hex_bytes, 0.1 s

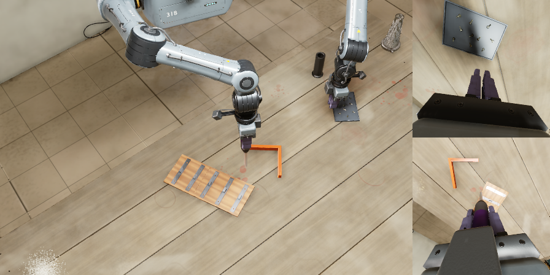R 39 1304 911, 0 100 1, 11 1 -99, 34. L 385 1479 1188, -6 100 1, 12 2 -99, 10. Base. Camera 1563, -6 81 58, 100 7 0

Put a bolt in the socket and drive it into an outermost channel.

7DB896826800800800FFF8C578380B7FB7EB8C5E52800800800
